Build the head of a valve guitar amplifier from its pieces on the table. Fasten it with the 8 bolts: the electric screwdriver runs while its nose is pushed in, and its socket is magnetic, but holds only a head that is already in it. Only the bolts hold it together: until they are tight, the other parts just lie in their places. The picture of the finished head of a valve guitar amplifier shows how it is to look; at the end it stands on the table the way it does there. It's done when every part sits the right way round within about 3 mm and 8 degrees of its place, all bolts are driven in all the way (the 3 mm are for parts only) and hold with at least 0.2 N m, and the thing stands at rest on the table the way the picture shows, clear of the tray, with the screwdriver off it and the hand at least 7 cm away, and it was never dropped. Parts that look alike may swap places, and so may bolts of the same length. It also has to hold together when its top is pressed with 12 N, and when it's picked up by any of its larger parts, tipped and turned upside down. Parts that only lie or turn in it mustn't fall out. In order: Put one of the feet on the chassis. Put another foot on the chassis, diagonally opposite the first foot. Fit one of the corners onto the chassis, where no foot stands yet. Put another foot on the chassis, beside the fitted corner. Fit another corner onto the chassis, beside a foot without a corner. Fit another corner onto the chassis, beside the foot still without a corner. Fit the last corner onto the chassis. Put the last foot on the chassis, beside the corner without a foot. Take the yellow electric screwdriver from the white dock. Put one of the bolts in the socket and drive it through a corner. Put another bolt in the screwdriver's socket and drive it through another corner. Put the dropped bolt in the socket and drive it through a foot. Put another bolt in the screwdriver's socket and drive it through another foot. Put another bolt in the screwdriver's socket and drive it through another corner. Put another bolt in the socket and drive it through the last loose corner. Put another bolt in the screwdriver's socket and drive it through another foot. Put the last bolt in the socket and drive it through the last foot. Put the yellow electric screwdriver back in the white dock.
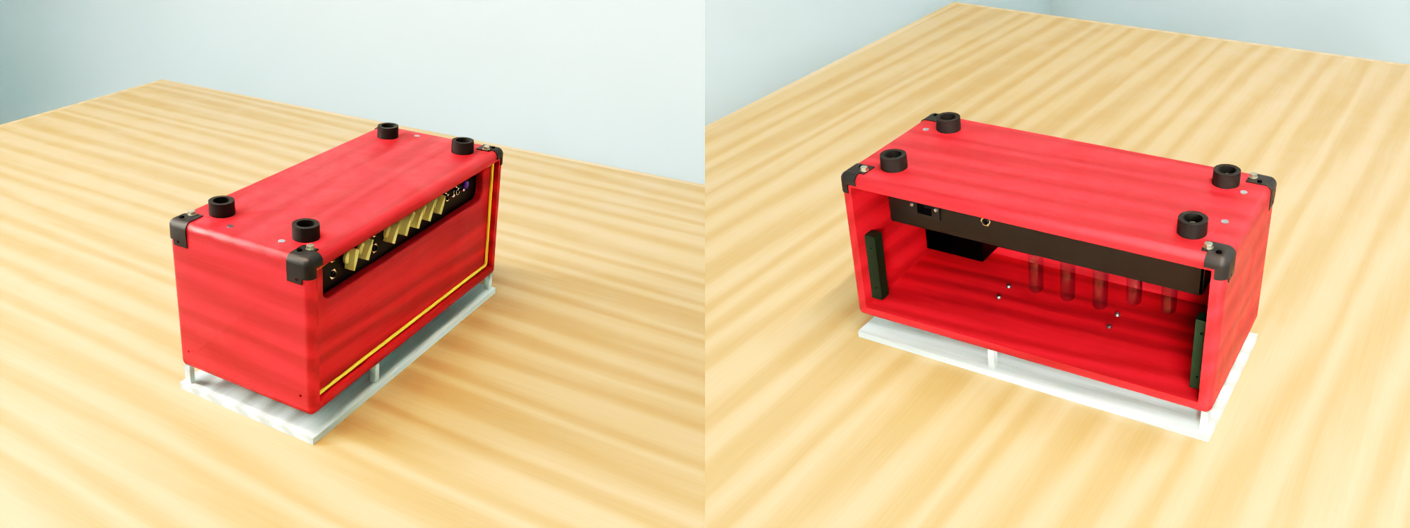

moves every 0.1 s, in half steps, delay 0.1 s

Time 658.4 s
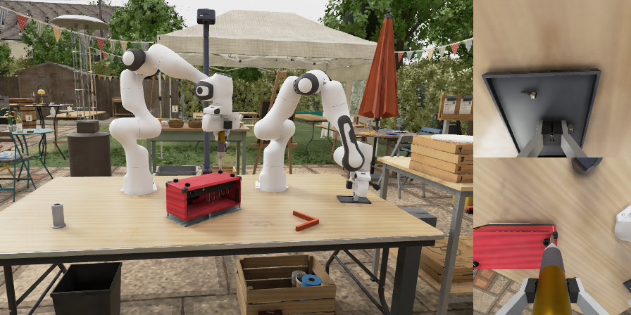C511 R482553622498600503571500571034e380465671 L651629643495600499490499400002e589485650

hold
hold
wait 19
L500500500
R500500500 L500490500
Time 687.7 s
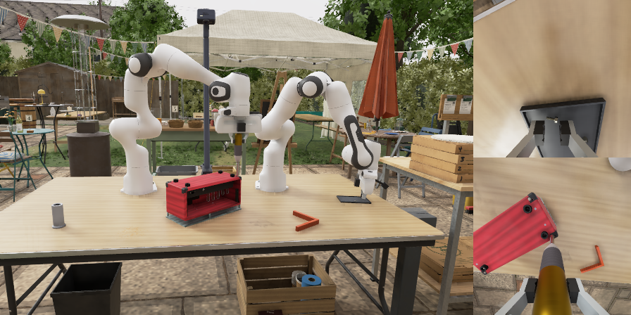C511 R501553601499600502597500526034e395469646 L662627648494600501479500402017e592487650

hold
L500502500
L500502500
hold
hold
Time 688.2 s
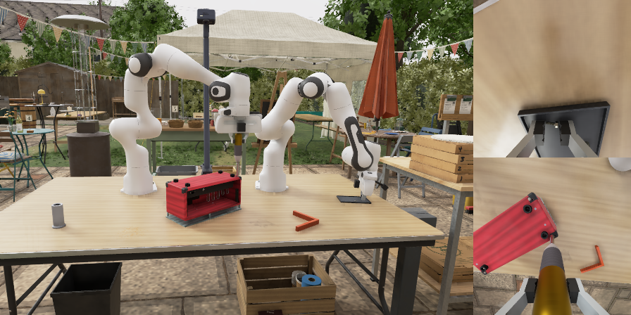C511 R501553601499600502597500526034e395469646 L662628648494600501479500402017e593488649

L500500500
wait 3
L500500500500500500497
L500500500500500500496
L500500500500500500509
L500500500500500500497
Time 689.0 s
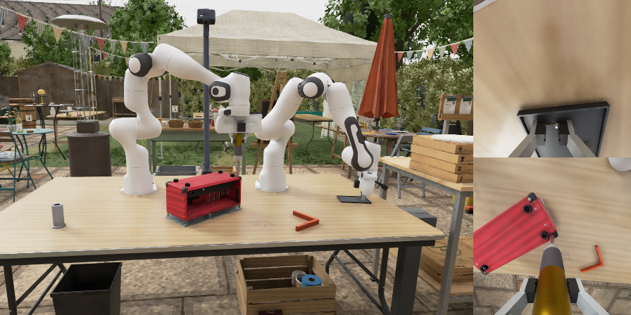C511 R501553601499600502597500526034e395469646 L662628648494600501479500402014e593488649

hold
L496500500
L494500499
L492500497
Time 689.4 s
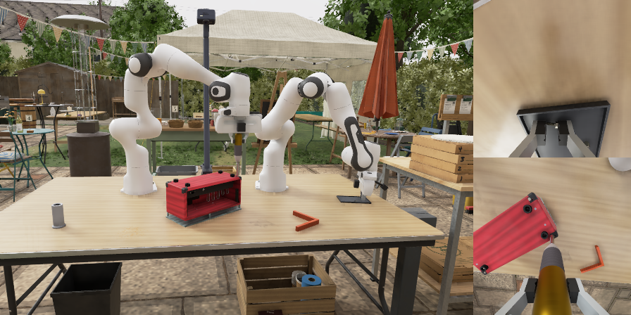C511 R501553601499600502597500526034e395469646 L661628648494600501479500402014e593488649

L494500497
L494500499500500500496
L496500500500500500514
L498500500500500500504
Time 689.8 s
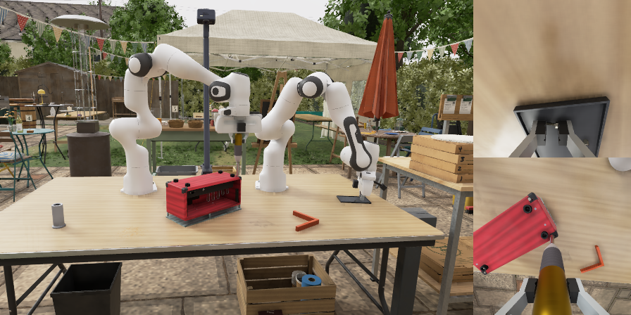C511 R501553601499600502597500526034e395469646 L660628647494600501479500402014e592487649

hold
L500500502500500500497
L500500500
hold
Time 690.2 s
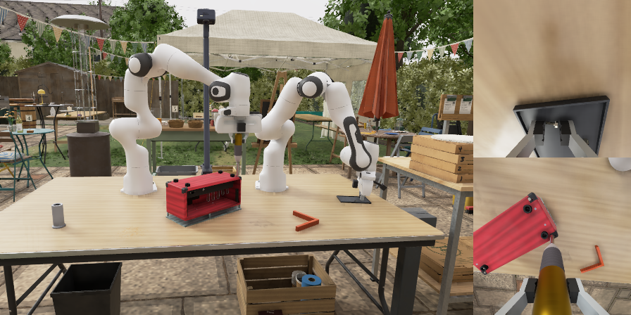C511 R501553601499600502597500526034e395469646 L660628647494600501479500402020e592487649

L500494500500500500497
L498484500500498500500
L500482500500488500500
L500488502500474498496
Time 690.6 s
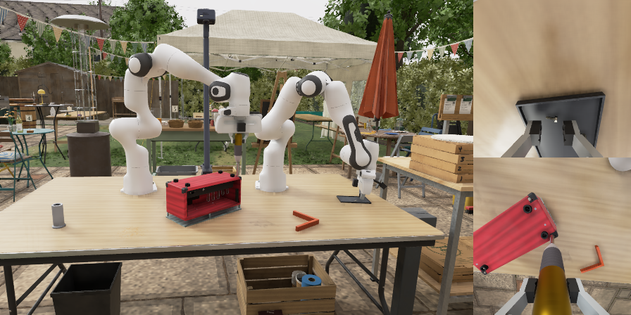C511 R501553601499600502597500526034e395469646 L660626647495600500481499402022e591486650

L502492504500460498500
L502494502500448498497
L502496502500442498500
L500496500500440498500
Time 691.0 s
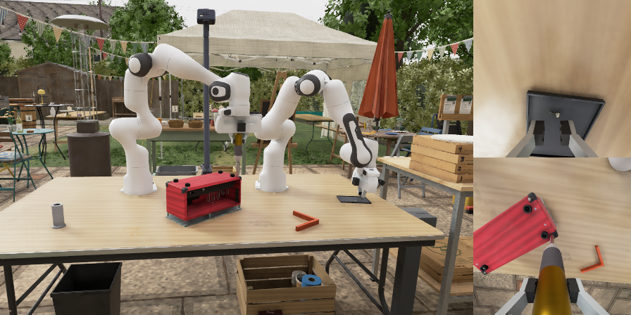C511 R501553601499600502597500526034e395469646 L660625648496600499514499401018e589485650

L500494500500440500497
L502494502500442500500
L502494502500442500497
L500494500500442500500
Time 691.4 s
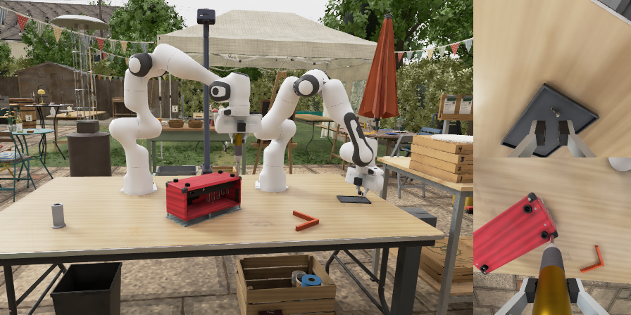C511 R501553601499600502597500526034e395469646 L660623649498600497556499417012e587485648

L500494500500440500497
L502494502498440500500
L504496504498444502500
L504494504498450502500
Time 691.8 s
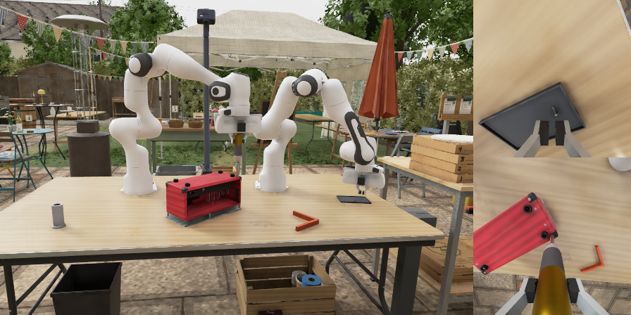C511 R501553601499600502597500526034e395469646 L660622649499600495587498451008e585485646

L500494502500460502500
L500494502500470500500
L500502502500480500500
L500508504
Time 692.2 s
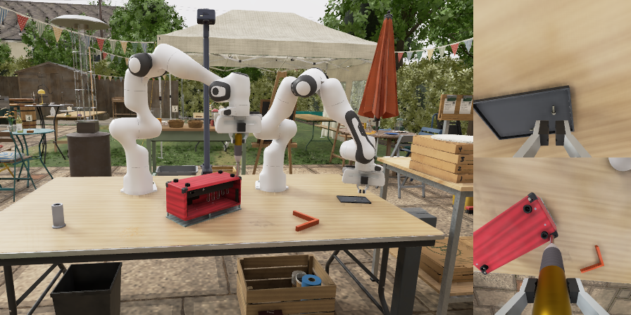C511 R501553601499600502597500526034e395469646 L660621650500600495597499477008e584485646

L498510502
L498506500
L498504500
hold
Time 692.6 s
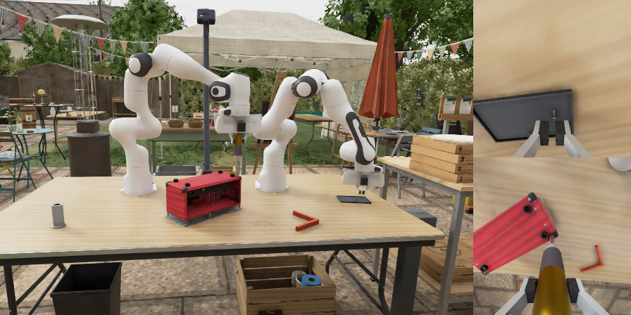C511 R501553601499600502597500526034e395469646 L660622650500600495598499479008e585486645

hold
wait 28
L500504500498498500500
L502512498498496500500
L502518500500494500500
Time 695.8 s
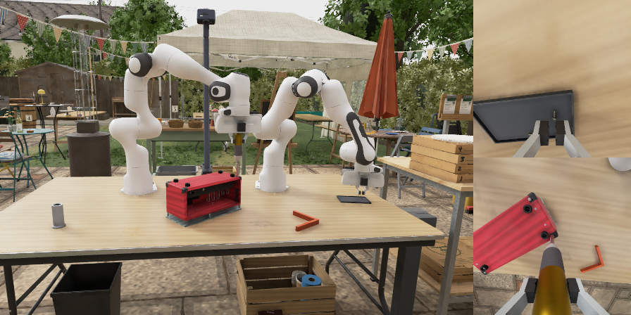C511 R501553601499600502597500526034e395469646 L660623650500600494598499480008e585486645

L502520500
L504518500
L502514500
L500508498
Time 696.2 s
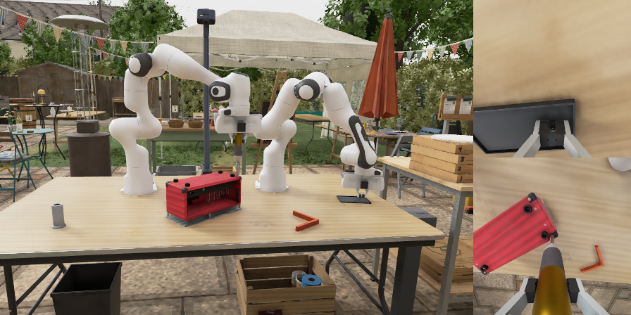C511 R501553601499600502597500526034e395469646 L660627650500600494598499482008e588489643

L500506498
hold
L502500500
hold
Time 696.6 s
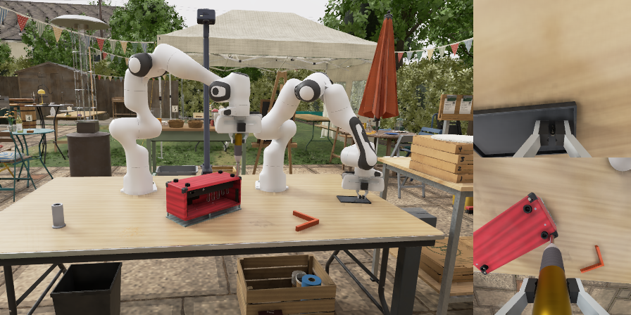C511 R501553601499600502597500526034e395469646 L660628650500600494598499482008e589490642

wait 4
L500502500
L500504500
hold
L500502500
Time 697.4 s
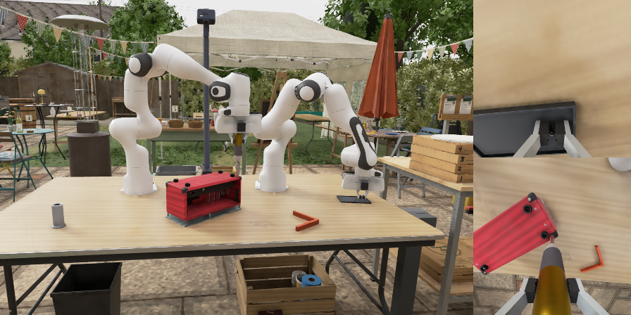C511 R501553601499600502597500526034e395469646 L661629650500600494598499482008e589490642

hold
L500504500500500500497
hold
hold
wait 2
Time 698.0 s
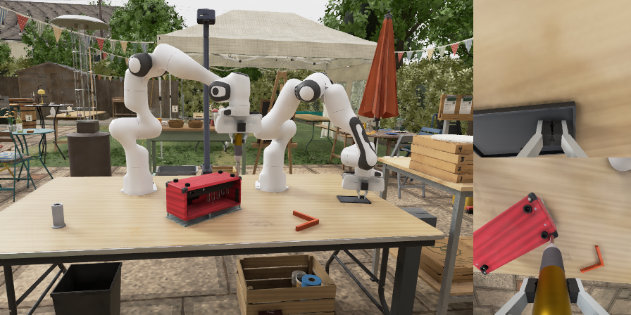C511 R501553601499600502597500526034e395469646 L661629650500600494598499482002e589490642

hold
hold
L500504500500500500496
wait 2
L500504500498500500508
hold
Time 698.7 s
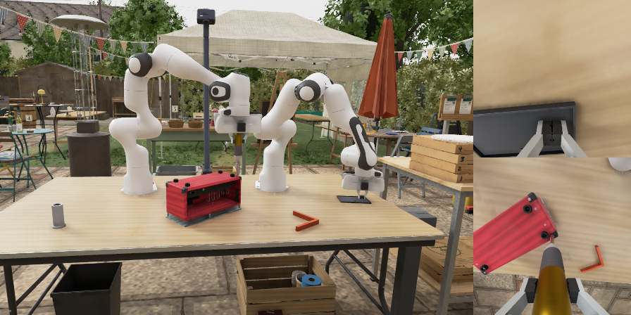C511 R501553601499600502597500526034e395469646 L661629650500600494598499482002e589490642

R500514502
hold
L498504500
R498514500
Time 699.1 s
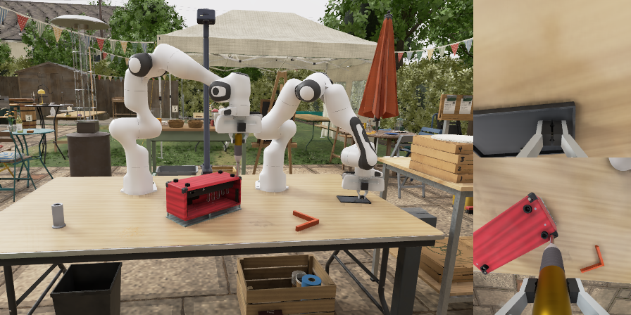C511 R501553601499600502597501526034e395470646 L661628650500600494598499482002e589490643

hold
hold
R500512500
hold
hold
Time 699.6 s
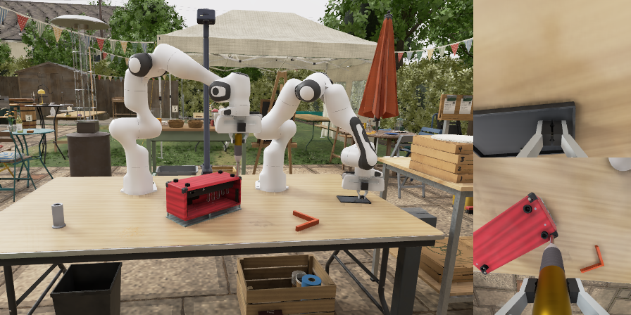C511 R501553601499600502597500526034e395470646 L661628650500600494598498482002e589490643

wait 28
R498506502 L498496500
R496494502 L500484500
R502478502 L494464497
R512462501502496500500 L481450492500502502500
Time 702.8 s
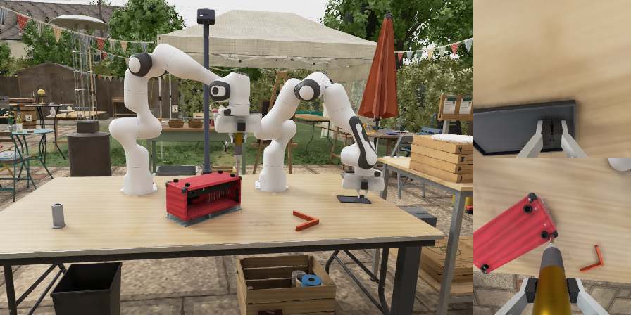C511 R501552601499600502597500526034e395469646 L661627650500600493598499482003e588489643

R530442501500486500500 L460444482497506506500
R551436495500476500500 L434448472495510514500
R569442493500468500500 L415454466490514519500
R581450492500464500500 L403462465486518525500
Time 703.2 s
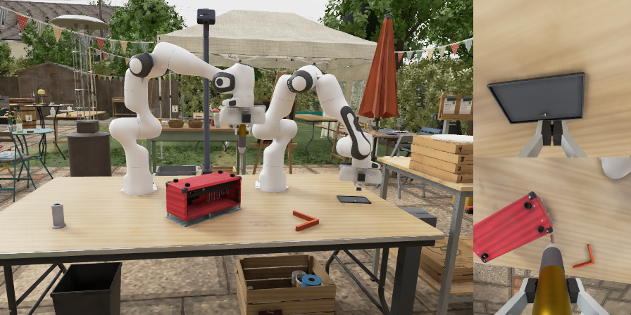C511 R507542601499600502594500535034e397471644 L652616646496599491598502478003e579479651

R587454492500462500500 L401468462479522530500
R589458490500464498500 L402470458477524534500
R583466490500468498500 L404470457475524534500
R575474495500474498500 L403470459471524533500
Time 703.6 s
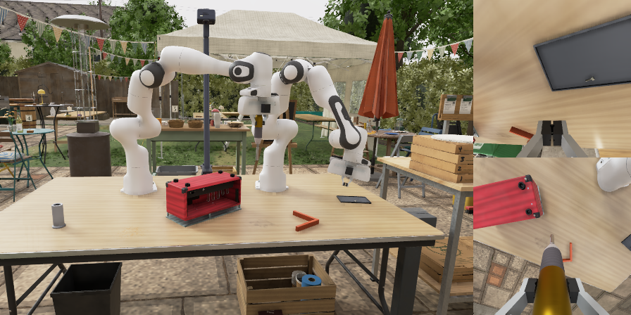C511 R525532599498600502580500560034e411481632 L632609638474595480591517462003e572470665

R557492497500482500500 L403472461469524533500
R534512497500492500500 L403472461469522531500
R516522498 L401470460467522531500
R504516498 L399466462465520531500
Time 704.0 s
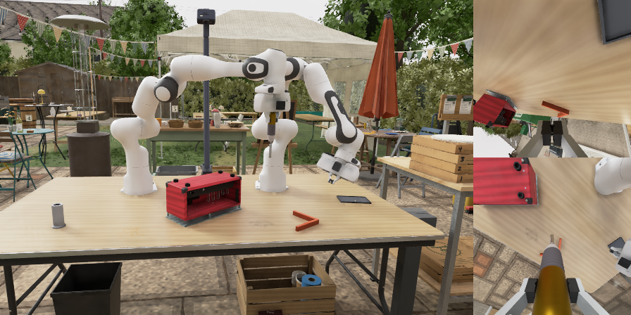C511 R537530598498600502571500571034e425493629 L611603629450580468578526443003e569468673

R500506500 L399464462465518531500
R500502500 L401464464463516529500
R500502500500498500500 L403462463461516528500
L403462461461514528500
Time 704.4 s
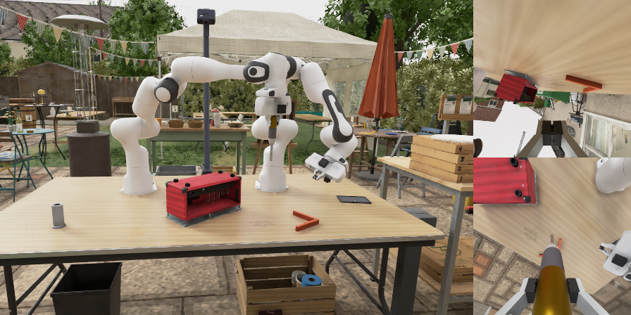C511 R538533598498600502571500570034e425493629 L590596621430558458564523426003e567467677

L403464461461512528500
L403468463461510528500
L403472461463508527500
L402472458465506525500
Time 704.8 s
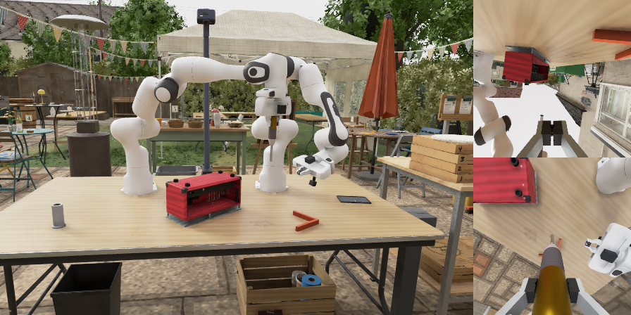C511 R538533598498600502570500571034e425493629 L569588613417531453552512416003e566467672

L406474457472504519500
L414478458481502514500
L425484463487500509500
L440490472
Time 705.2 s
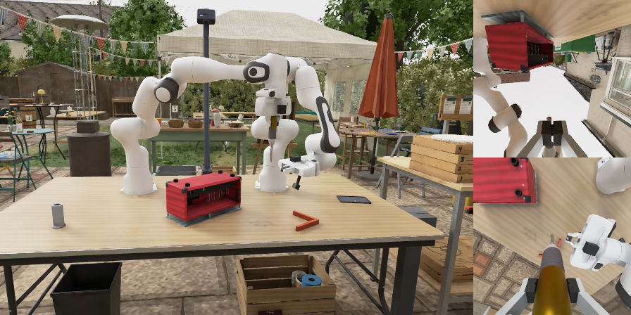C511 R538533598498600502570500571034e425493629 L549583603412509453548501412003e564469665

L460496480
L475500488
L487502493
L494500495
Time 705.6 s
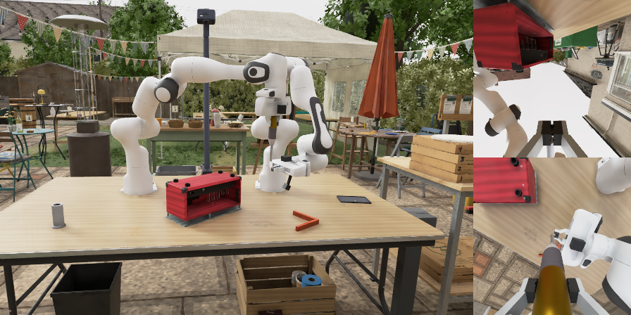C511 R538533598498600502570500571034e425493629 L539582599412506452548500412003e561468664

L498500498
L498500500
hold
hold
